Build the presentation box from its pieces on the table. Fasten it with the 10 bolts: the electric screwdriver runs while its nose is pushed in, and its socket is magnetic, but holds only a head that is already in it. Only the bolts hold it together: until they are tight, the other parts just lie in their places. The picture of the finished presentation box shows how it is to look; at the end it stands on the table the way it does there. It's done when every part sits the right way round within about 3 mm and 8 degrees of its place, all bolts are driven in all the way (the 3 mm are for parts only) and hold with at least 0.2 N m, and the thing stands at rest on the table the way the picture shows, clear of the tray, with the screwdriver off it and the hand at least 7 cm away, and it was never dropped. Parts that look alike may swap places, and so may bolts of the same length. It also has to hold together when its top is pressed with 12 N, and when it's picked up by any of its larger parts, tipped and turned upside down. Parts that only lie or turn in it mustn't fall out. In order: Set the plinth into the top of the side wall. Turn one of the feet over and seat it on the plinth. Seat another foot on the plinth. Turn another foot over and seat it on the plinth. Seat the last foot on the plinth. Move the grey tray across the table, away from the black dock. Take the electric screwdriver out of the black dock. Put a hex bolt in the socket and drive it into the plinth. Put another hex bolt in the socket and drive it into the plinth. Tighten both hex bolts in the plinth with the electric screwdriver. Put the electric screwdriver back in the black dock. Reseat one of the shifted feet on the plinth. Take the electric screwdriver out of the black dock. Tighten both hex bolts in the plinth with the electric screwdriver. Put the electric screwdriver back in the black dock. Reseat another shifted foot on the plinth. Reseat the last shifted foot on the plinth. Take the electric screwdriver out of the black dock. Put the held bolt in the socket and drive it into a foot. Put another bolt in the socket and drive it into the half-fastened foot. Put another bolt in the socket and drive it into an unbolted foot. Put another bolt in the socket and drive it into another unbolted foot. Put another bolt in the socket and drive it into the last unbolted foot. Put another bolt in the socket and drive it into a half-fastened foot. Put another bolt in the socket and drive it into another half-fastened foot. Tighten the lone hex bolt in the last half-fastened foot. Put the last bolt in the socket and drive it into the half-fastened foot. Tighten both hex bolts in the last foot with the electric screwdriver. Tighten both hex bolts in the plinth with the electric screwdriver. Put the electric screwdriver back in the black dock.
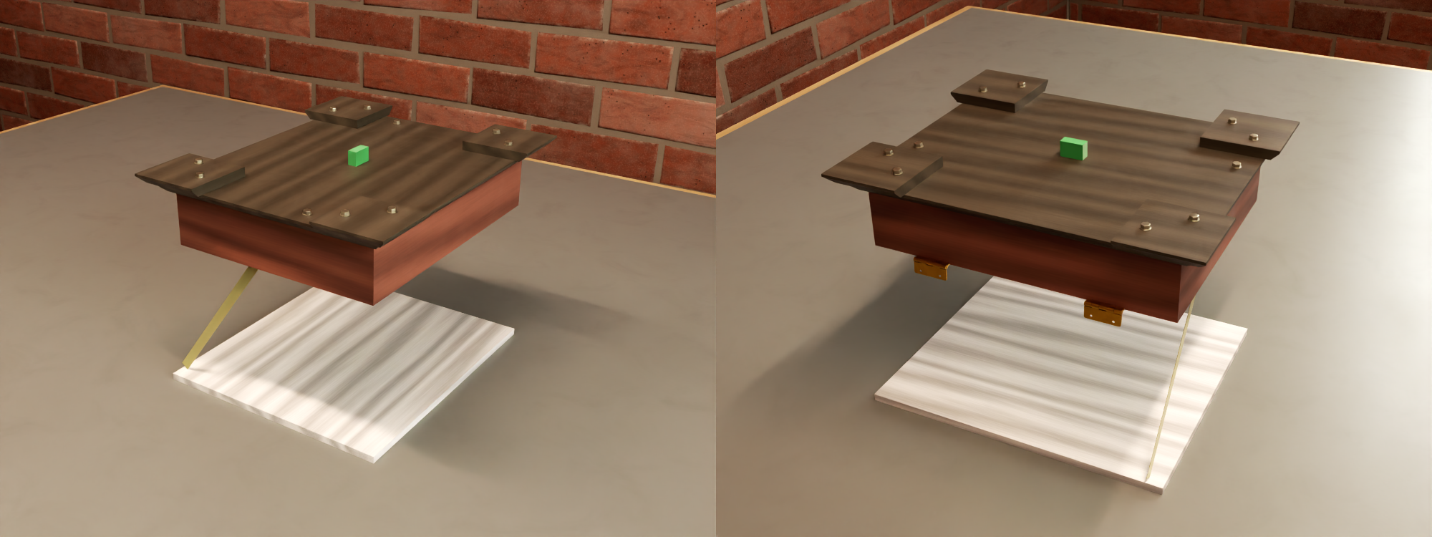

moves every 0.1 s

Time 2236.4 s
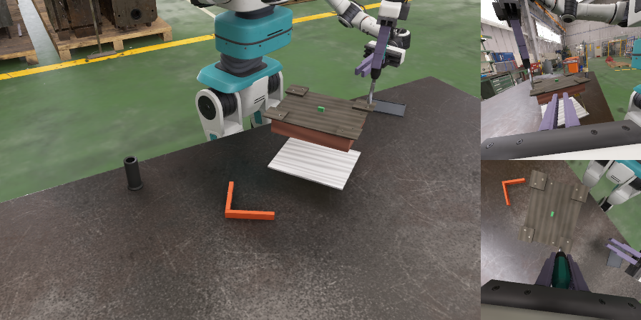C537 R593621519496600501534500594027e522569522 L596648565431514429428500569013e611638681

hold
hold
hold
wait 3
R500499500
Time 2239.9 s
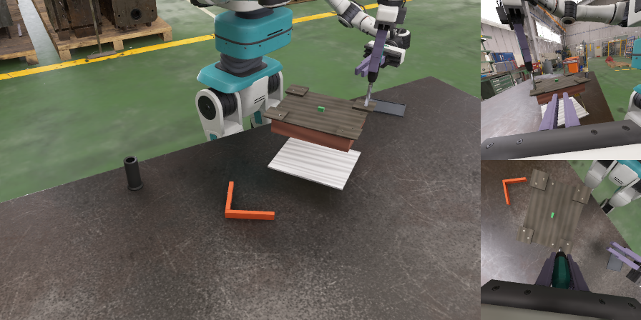C537 R592624520496600501531501595027e521571520 L596648565431514429428500569013e611638681

hold
R501504500501498499500
R501505499501497500500
R501505499501497500500
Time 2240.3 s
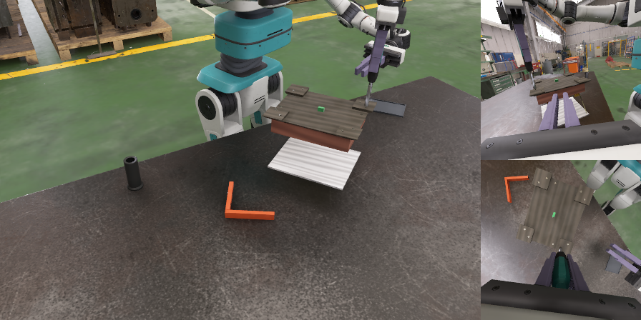C537 R592624520495600501527500596027e521571520 L596648565431514429428500569013e611638681

R501505500500497499500
R501505500500497499500
hold
R501504500500498499500
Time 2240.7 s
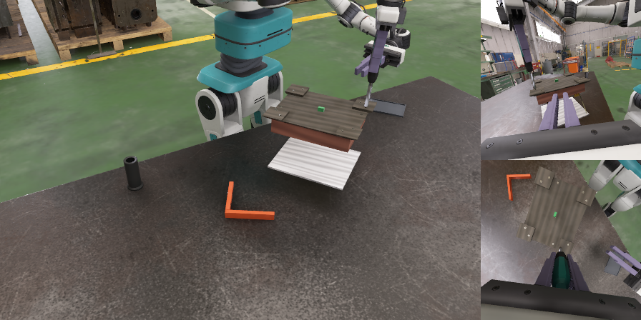C537 R592625520496600501524500597027e521571520 L596648565431514429428500569013e611638681

R501504500500498499500
R501504500501498499500
hold
hold
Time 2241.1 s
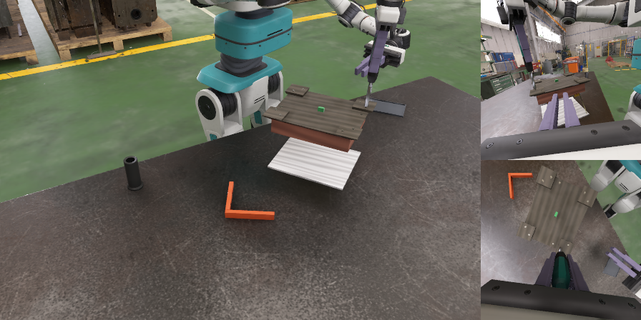C537 R592625520496600501522500598027e521571520 L596648565431514429428500569013e611638681

R501504500
hold
hold
hold
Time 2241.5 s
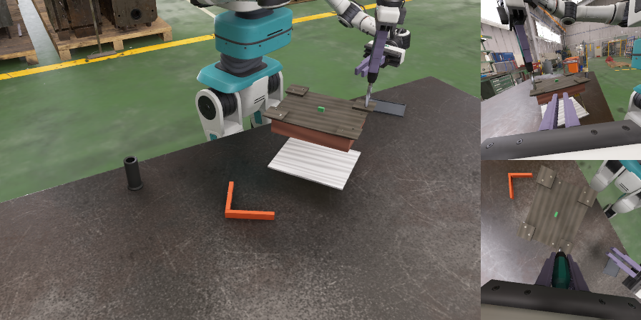C537 R592625520496600501522500598027e521571520 L596648565431514429428500569013e611638681

hold
hold
hold
hold
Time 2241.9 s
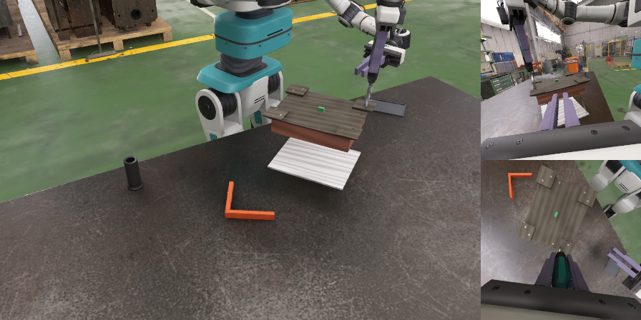C537 R592625520496600501522500598027e521571520 L596648565431514429428500569013e611638681

hold
hold
hold
R501504500500500500500
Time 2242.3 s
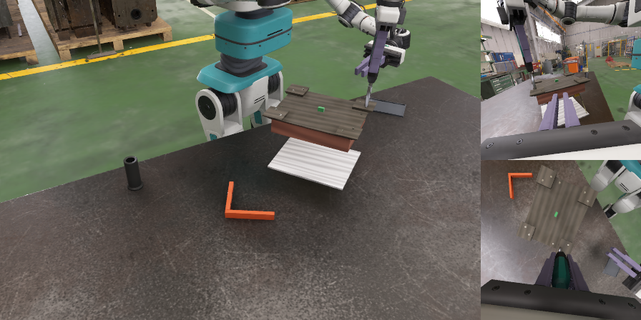C537 R592625520496600501522500598027e521571520 L596648565431514429428500569013e611638681

R501502500
R501501500
R500500500
R500500499
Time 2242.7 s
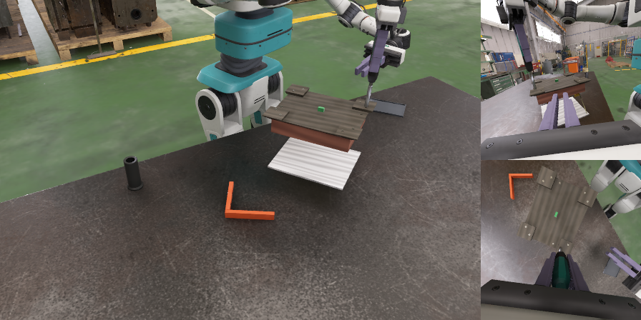C537 R592624520495600500522501598027e521571520 L596648565431514429428500569013e611638681

hold
hold
hold
hold
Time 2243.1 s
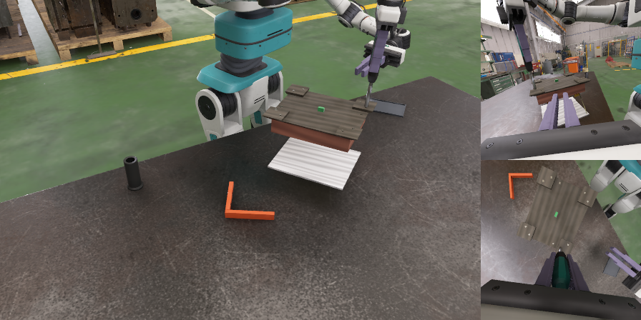C537 R592624520496600501522500598027e521571520 L596648565431514429428500569013e611638681

hold
hold
R500502500
R500506501
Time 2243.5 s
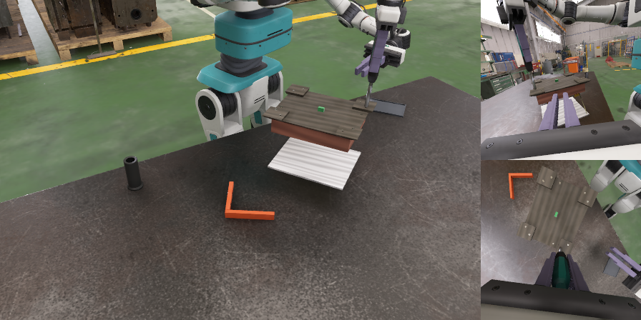C537 R592625520496600501522500598027e521571520 L596648565431514429428500569013e611638681

R500508501
hold
R500505500
hold
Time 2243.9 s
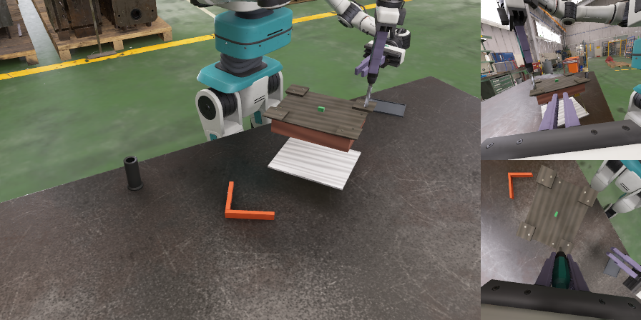C537 R592625520496600500522500598027e520571520 L596648565431514429428500569013e611638681

R500506499
hold
hold
hold
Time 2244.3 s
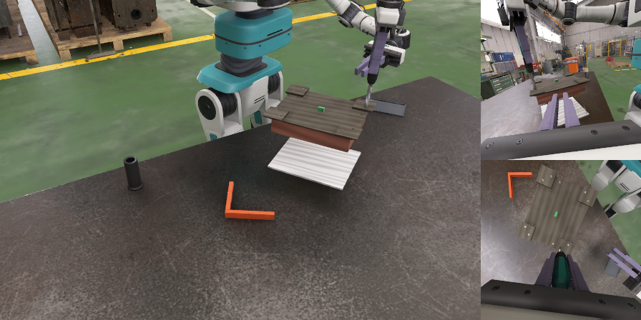C537 R592626520496600501522500598027e520572520 L596648565431514429428500569013e611638681

R501506499
R501507499
R501506499
hold
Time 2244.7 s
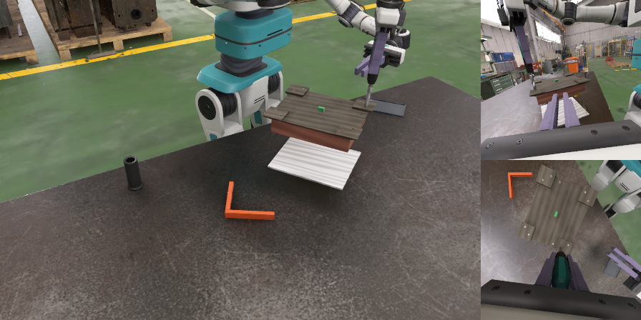C537 R592626520496600501521500598027e521572520 L596648565431514429428500569013e611638681

R501506499
R500505500
hold
hold
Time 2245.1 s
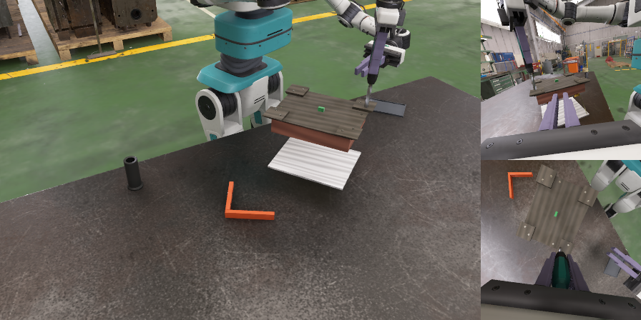C537 R592626520496600500522501598027e520572520 L596648565431514429428500569013e611638681

R501503499
R500500499
R500499500
R500499501
